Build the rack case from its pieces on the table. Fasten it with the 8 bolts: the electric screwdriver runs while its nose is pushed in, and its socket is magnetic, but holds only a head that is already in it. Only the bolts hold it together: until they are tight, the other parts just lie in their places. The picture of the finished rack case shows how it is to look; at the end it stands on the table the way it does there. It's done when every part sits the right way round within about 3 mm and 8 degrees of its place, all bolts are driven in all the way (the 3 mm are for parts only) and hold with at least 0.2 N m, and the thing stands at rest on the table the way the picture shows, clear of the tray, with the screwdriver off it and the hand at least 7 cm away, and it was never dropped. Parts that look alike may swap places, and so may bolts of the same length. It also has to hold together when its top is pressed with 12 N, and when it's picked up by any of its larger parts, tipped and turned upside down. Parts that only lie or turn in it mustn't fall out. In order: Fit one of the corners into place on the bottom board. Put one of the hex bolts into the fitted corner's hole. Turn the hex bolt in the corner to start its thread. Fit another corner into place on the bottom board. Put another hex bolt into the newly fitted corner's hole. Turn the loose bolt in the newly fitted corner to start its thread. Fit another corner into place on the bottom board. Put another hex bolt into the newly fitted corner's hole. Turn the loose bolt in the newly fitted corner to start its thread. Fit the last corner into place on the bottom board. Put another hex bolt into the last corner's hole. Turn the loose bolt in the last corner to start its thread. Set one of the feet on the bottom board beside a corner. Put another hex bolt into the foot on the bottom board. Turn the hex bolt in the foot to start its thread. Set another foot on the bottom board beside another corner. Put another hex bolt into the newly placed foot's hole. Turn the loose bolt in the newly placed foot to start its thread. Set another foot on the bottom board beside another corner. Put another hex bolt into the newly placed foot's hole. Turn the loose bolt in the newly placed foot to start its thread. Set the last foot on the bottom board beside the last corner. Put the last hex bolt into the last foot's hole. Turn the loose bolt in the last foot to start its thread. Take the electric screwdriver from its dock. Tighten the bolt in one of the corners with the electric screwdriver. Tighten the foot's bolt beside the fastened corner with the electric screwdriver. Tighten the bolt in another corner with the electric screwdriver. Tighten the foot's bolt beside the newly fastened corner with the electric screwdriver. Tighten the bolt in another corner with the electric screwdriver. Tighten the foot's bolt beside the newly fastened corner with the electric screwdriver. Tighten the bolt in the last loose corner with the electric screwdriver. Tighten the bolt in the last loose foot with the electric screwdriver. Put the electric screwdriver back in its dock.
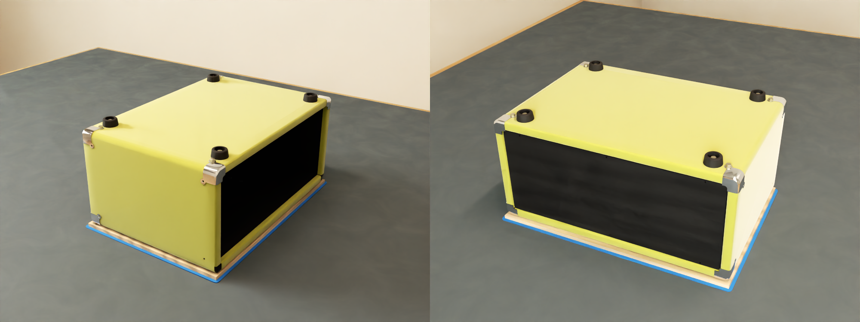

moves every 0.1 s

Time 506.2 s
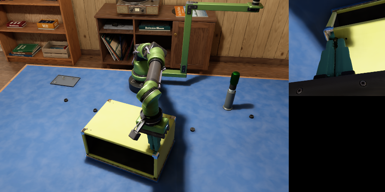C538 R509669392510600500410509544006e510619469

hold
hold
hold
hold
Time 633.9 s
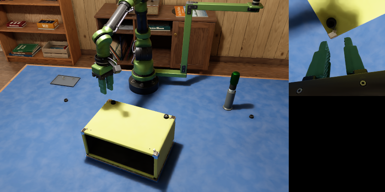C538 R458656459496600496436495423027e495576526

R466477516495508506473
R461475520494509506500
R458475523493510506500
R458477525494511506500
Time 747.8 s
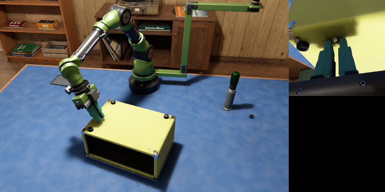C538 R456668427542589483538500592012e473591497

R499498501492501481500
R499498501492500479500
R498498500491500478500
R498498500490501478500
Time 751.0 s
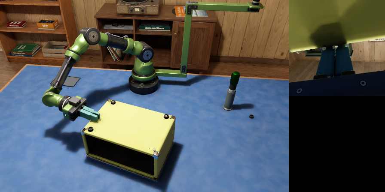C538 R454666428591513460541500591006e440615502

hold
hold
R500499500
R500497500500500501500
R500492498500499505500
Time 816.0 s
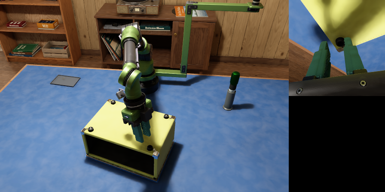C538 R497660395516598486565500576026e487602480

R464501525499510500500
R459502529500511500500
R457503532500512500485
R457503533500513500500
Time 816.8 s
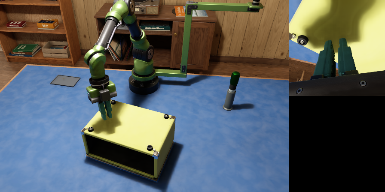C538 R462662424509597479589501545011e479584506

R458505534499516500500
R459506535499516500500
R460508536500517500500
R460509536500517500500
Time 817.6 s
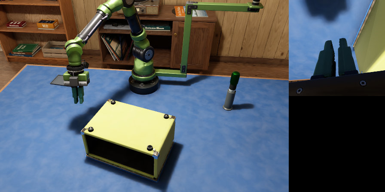C538 R427670456497596474600501493011e478580520

R462513540500518501500
R462512539500518501500
R463512540499519500500
R464512542499519500500
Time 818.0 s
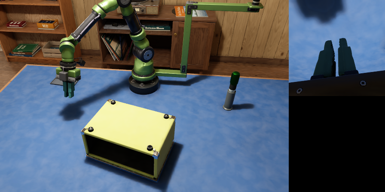C538 R411675474490596475594501466011e475580523

R466513543499518501500
R467513543499518501500
R468512544499519501500e490504498
R470512545499518501500
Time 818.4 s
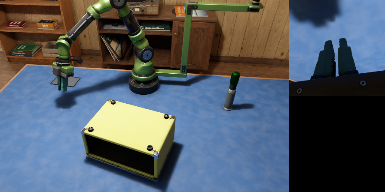C538 R397681494482596477581501441011e470581524

R472513546499518501500e487506495
R471512548500518501500
R473511547500517501500e483509493
R475511551499517501500e482511492
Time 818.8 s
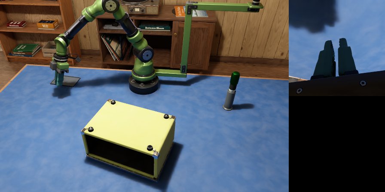C538 R386686515475595482562501422011e463585523

R478511551499517501500e481511494
R481511554499518501500e480513496
R484511554499517501500e479515495
R488512552500516501500e479516493
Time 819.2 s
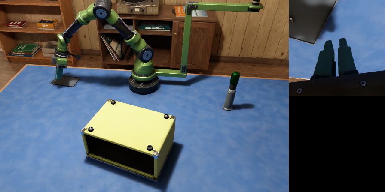C538 R378691538470595487540500408011e454590520

R492511549500515501500e480517493
R495509542500513501500e482517494
R496509533500510501500e484516494
R497510521500506501500e486516493
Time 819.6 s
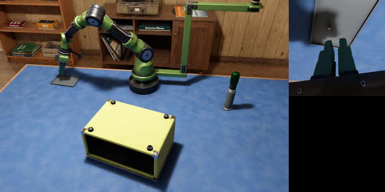C538 R377695554468594492525500403011e446598518

R498510512500504501500e489514493
R499508504
R500505501e496507495
hold
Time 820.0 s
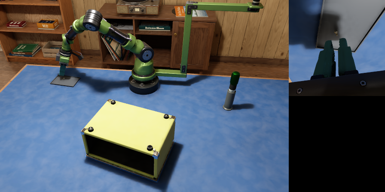C538 R376698557467594493521500402011e443602516

R500501500
hold
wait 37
R500502500
R499510499500499500500
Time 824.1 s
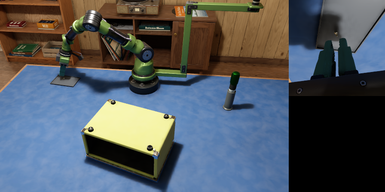C538 R376699557467594493521500402011e442603515

R498515499500498500500e491512497
R498514499
R499510499e494510494
R499505500
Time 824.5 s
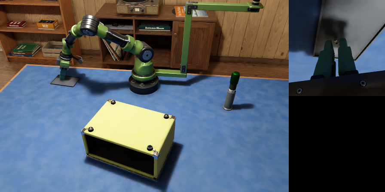C538 R375704557467594492523500403011e439607514

hold
R500501500
R500501500500500500496
hold
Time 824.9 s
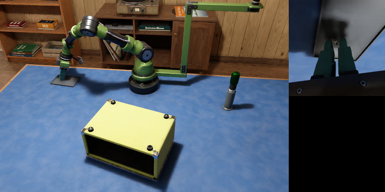C538 R375705556467594492523500403011e439608513

hold
hold
R501500500500500500497
hold
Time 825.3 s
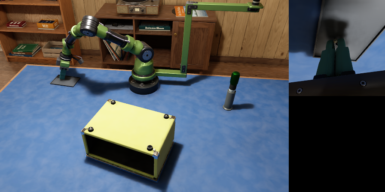C538 R375705556467594492523500403006e439608513

hold
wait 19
R500498499
R500496498
R500492494499498499500
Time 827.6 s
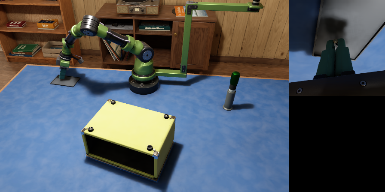C538 R375704556467594492523500403006e439607513

R501489487498495497500
R504488474498491496500
R507488462497487495500
R509492453495483493500
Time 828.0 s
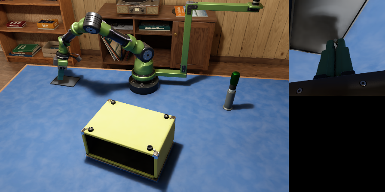C538 R377698543475595483538494408006e443604511

R510497448495481492500e507497491
R513501445495480493500
R516502445495479493500
R519502447495478494500
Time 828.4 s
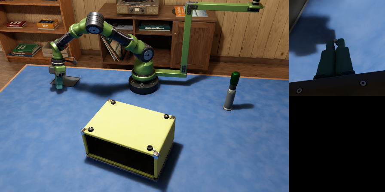C538 R383699519493596471563482424006e446602508

R521502447495478494500e506500490
R523501449495478495500
R525499450495478495500
R526494451495477496500
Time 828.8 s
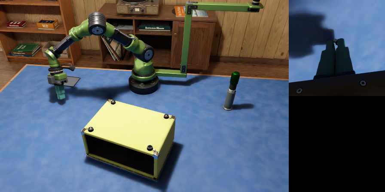C538 R392699499508593465581473447006e449602504

R527491451495476496500
R529489453496476497500
R531488454496476498500e513496490
R532486455495476499500
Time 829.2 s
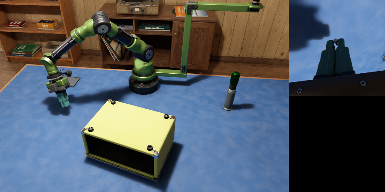C538 R406694476527590466593467486006e455600500

R532484457495476499500
R532482460496475500500
R532479461496475501500
R533478463495475502500
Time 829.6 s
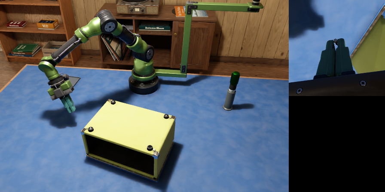C538 R418686460537589472593467519006e461597498

R533478465495475502500
R534476467495475503500e518494495
R534473469494475505500
R534471470494475506500
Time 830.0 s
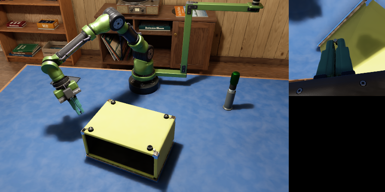C538 R434674444541589481578477559006e468594496

R534471471494475506500
R535476472494475507500
R536481474493476508500
R532492478493479508500
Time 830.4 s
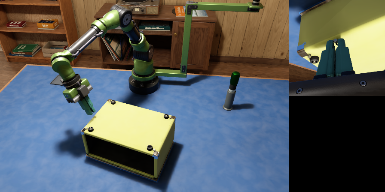C538 R449664432536592487553491585006e476591496

R526501483494483507500
R517508489496488505500
R510510493497493503500
R505509497498497502500
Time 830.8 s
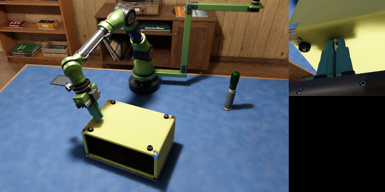C538 R455668427532594487539500592006e479590495

R502506499
hold
R500501500500500500506
hold
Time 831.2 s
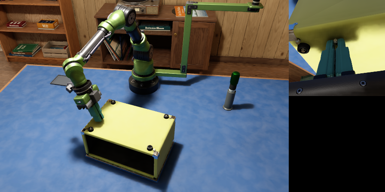C538 R456669427531594487538500592007e480590495

hold
hold
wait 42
R500500500500500499500
R500499500499500495500
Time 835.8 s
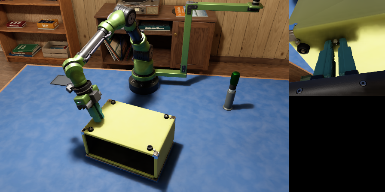C538 R456669427532594487538500592012e479590495

R500497500496500489500
R499496501494500484500
R498496501493500482500
R498497500492500480500
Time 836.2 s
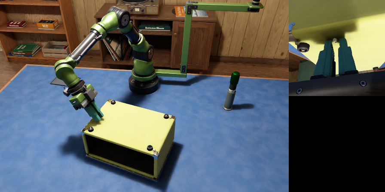C538 R455667427550584480538499592012e472593496

R499498500491500479500
R499499501491499478500e475516497
R498498501491499477500
R498499500491500477500e468521501
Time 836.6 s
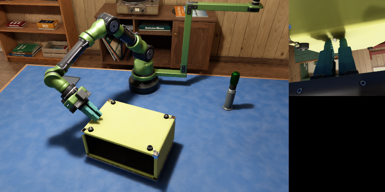C538 R455667427575559470537500593012e461599495

R498499500491500478500e464523507
R498499500492500479500e463524510
R498499501492500480500e465526511
R498501501493500482500e470526511
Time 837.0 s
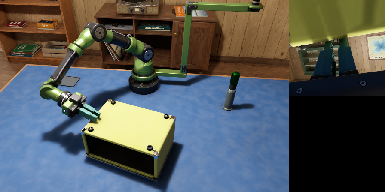C538 R454666427589529464537500593012e446610499

R499502501494500485500e475525509
R500501501496500490500
hold
hold
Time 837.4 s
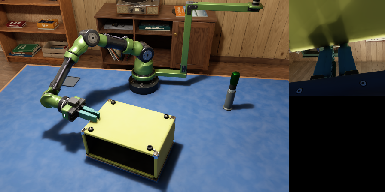C538 R454666428592512463537500593012e439617502

hold
hold
hold
hold
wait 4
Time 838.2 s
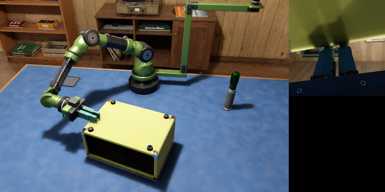C538 R454666428592513463537500593012e439616502

hold
hold
hold
hold
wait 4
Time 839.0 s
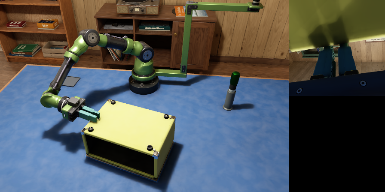C538 R454666428592513463537500593012e439616502

R500500500500500500488
hold
hold
hold
hold
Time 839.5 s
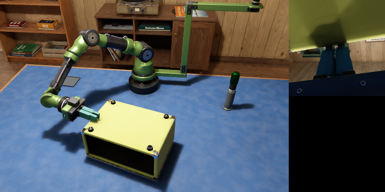C538 R454666428592513463537500593006e439616502

hold
hold
R499498500
R499495500500500501500
R497491500501500505500
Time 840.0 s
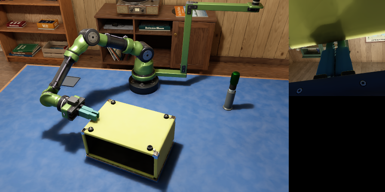C538 R453665428592514463537501593006e439616502

R495489500502499510500
R489490500503499518500
R483493500503498525500
R476501501503497530500
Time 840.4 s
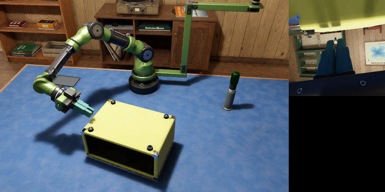C538 R447662428584543466534507594006e444608503

R471511502503496532500
R466523503503496532500
R461532503502495532500
R456536502502494532500
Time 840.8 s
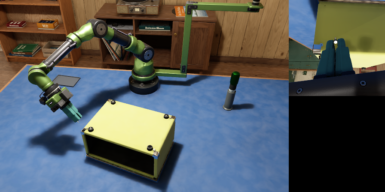C538 R432672430556579474521517596006e449605500

R453536501502493532500
R449532499501491533500
R445525497500490535500
R443516494500489535500
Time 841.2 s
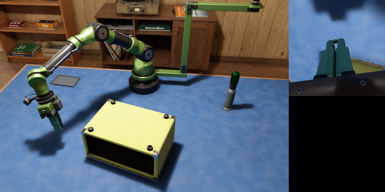C538 R409685429514597481498519598006e451607496

R442506491500488536500
R442496486500486536500
R444488481499484536500
R449480475499482536500
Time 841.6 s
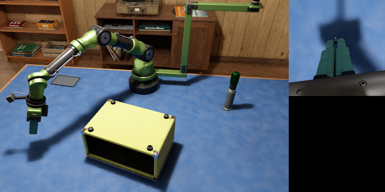C538 R384682423467592480468509594006e453609491

R455473470499481535500
R463467466499481534500
R471462463498480533500
R481459460498479531500
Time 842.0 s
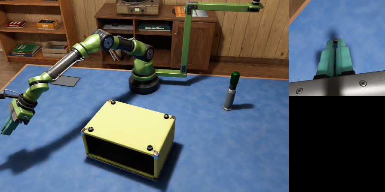C538 R369666408435567464442486580006e456612486

R490459459499479530500
R499459459500480528500
R507458459500480527500
R515459459500479525500
